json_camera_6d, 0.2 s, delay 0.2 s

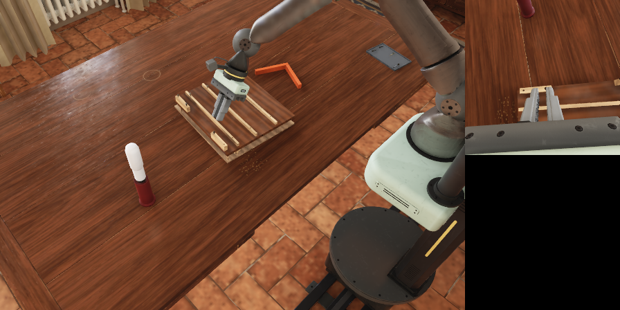R -42 -119 1173, -36 84 41, -59 -54 60, 11. Base. Camera 963, 0 -63 -77
{"arm": {"position": [-0.042, -0.119, 1.173], "rotation": [-0.721, 0.024, -0.693, -0.591, -0.543, 0.596], "gripper": 0.011}, "base": [0.000, 0.000, 0.000]}

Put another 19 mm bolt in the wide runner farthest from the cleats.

{"arm": {"position": [-0.040, -0.121, 1.173], "rotation": [-0.723, 0.029, -0.690, -0.591, -0.543, 0.596], "gripper": 0.011}, "base": [0.000, 0.000, 0.000]}
